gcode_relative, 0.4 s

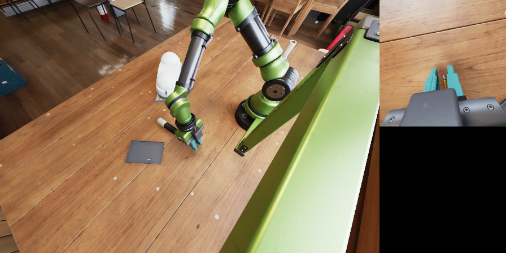R 117 295 34, -36 -1 -93, -1 100 0, 20. Camera 21 451 527, 30 -36 -88, -77 -64 0

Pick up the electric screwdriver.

G91 G1 X14.2 Y-0.3 Z31.1 A-3.2 B-0.1 C-3.6 S19.7
